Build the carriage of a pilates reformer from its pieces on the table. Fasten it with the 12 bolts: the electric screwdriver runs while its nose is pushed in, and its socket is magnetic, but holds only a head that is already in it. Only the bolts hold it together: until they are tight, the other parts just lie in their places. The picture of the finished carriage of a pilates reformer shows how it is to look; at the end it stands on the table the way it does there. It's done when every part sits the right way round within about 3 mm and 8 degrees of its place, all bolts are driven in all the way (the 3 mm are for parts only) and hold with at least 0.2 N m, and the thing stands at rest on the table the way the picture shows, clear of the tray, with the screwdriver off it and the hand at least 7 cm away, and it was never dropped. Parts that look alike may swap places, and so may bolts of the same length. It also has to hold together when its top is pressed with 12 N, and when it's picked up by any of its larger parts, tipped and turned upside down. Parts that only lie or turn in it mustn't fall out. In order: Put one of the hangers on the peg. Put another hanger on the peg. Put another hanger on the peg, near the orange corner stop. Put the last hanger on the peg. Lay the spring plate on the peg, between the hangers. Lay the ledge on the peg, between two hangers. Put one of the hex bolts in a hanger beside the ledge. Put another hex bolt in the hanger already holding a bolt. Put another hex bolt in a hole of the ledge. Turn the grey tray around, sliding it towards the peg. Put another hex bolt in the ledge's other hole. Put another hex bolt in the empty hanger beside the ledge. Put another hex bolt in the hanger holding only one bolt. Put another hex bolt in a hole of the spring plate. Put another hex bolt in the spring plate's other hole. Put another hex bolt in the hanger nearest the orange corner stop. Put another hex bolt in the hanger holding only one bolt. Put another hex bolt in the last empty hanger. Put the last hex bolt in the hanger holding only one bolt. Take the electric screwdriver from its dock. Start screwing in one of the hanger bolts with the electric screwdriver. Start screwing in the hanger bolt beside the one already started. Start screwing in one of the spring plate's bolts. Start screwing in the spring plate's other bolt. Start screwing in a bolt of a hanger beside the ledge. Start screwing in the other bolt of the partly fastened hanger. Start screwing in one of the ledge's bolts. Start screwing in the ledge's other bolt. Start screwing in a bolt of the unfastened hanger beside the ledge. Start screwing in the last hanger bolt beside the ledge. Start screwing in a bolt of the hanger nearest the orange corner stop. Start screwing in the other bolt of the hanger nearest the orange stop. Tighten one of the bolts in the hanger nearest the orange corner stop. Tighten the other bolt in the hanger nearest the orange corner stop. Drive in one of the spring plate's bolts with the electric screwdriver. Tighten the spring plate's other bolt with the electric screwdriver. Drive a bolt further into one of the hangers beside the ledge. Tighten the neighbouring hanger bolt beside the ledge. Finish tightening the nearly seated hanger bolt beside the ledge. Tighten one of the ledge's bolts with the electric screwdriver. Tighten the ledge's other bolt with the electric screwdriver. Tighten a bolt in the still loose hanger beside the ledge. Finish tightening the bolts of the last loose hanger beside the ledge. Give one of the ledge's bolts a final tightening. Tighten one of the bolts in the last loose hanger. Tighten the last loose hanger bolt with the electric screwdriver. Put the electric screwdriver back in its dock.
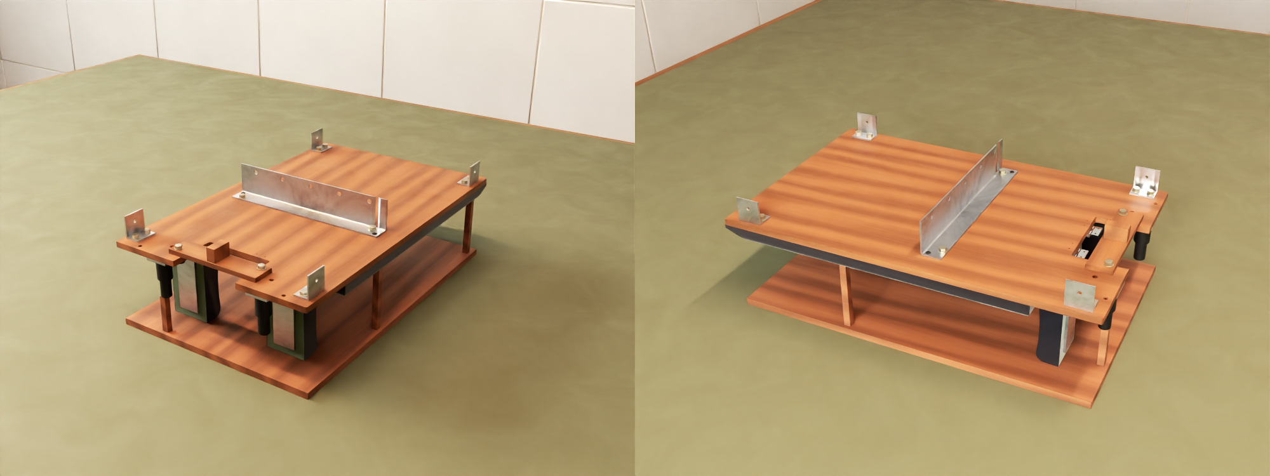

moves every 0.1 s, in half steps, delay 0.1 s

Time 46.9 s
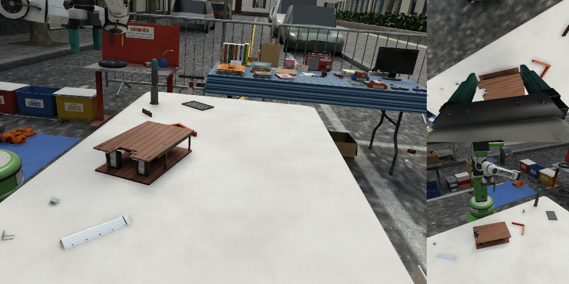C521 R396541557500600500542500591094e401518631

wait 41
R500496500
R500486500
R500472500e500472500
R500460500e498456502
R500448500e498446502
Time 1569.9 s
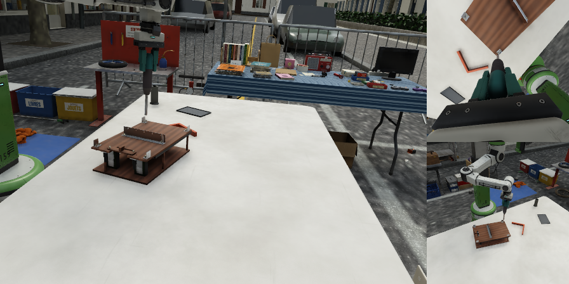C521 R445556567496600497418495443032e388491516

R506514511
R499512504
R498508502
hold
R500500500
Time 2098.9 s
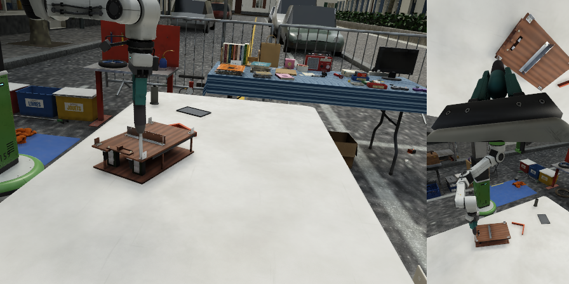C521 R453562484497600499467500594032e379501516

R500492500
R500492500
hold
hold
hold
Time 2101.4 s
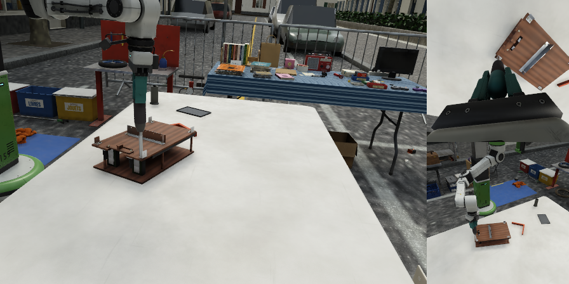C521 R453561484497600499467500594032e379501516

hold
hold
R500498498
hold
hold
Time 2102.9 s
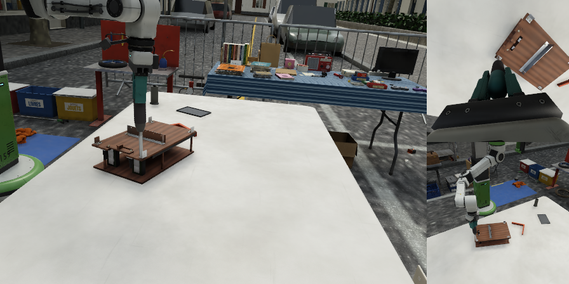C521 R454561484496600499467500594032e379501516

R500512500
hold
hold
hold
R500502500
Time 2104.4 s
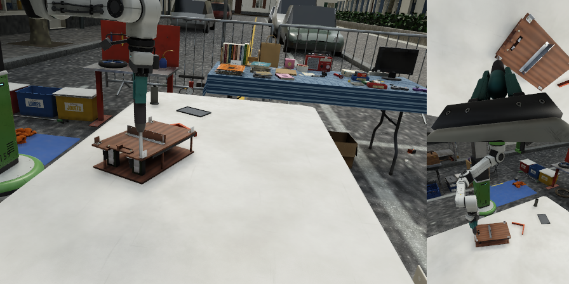C521 R454561484496600499467500594032e379501516

hold
hold
hold
hold
hold
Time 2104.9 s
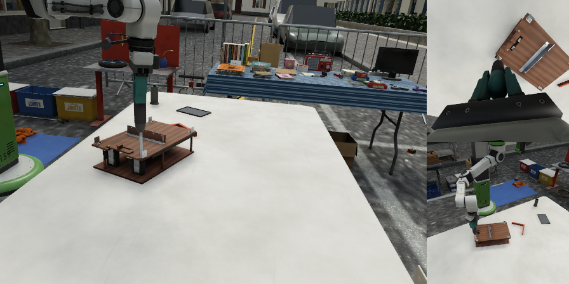C521 R454561484496600499467500594032e379501516

hold
R500502502
R500508502
R500512500
hold
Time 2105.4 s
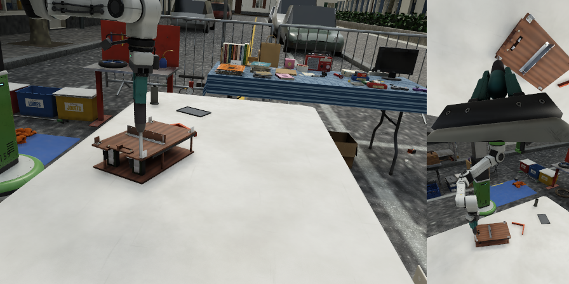C521 R454561484496600498467500594032e379501516

R500504500
R500496500
R500494500
R500496500
hold
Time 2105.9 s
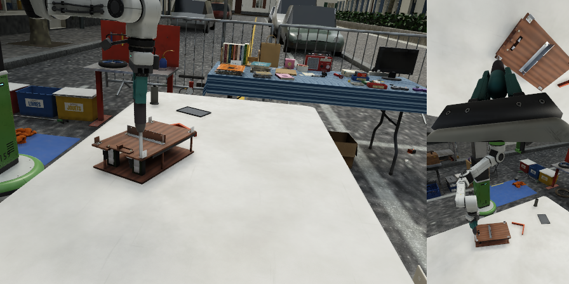C521 R454561484496600499467500594032e379501516

hold
hold
R498498500
hold
hold
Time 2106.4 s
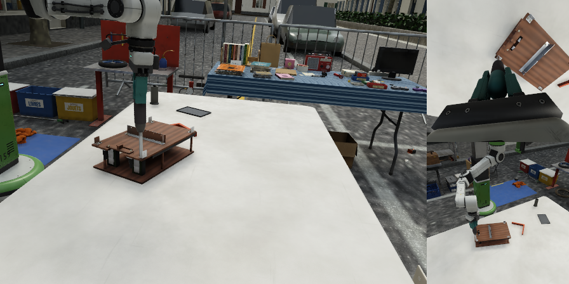C521 R454561484496600499467500594032e379501516

hold
hold
hold
hold
hold
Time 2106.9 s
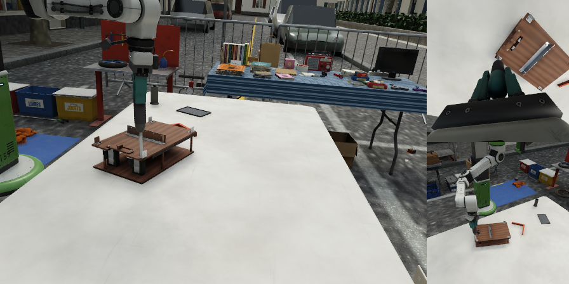C521 R454561484497600499467500594032e379501516

hold
R500500500
hold
R500506502
R500510502
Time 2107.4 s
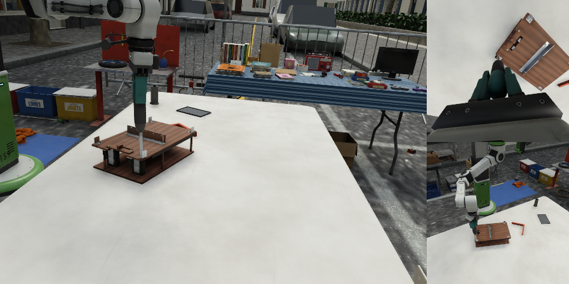C521 R454561484496600499467500594032e379501516

R500510500
hold
R500500500
R500492502
R500492500
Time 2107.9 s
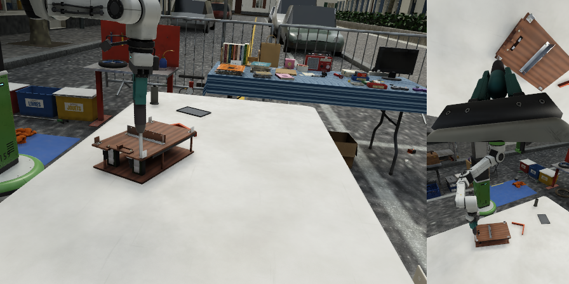C521 R454562484496600499467500594032e379501516

hold
hold
hold
hold
R500496500
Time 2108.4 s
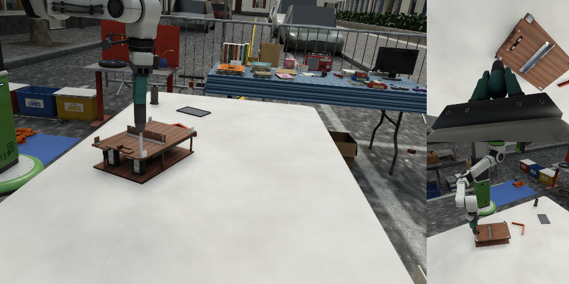C521 R454561484496600499467500594032e379501516

hold
hold
hold
hold
hold
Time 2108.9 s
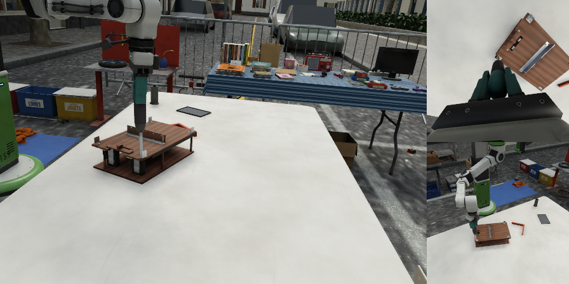C521 R454561484496600499467500594032e379501516

hold
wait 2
R500498502
R500502502
R500506502
R500512502
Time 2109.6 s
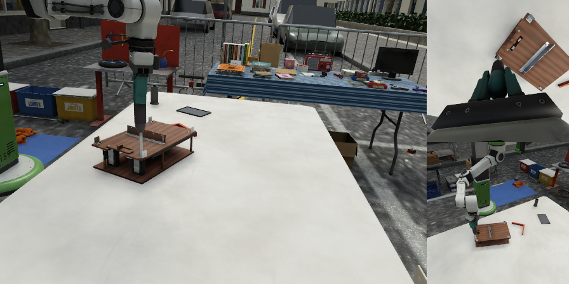C521 R454561484496600498467500594032e379501516

hold
hold
R500500500
R500494502
R500494502
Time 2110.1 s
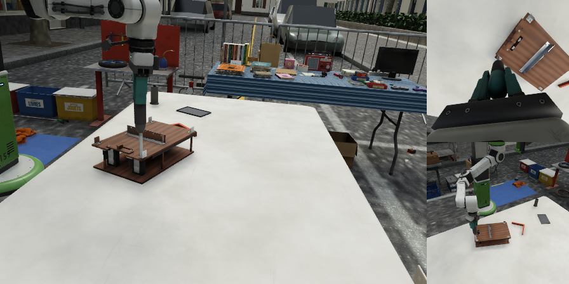C521 R454561484496600498467500594032e379501516

hold
hold
hold
hold
R500498500
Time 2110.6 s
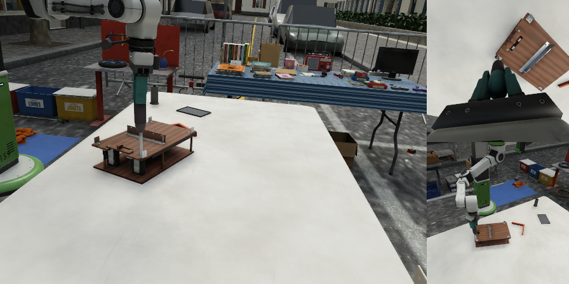C521 R454561484496600498467501594032e379501516

hold
hold
hold
hold
hold
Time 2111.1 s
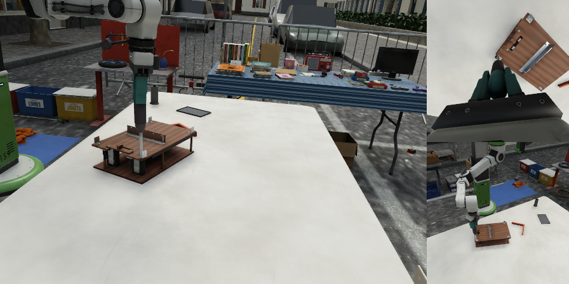C521 R454561484496600498467500594032e379501516

hold
hold
hold
R500500500
R500504500
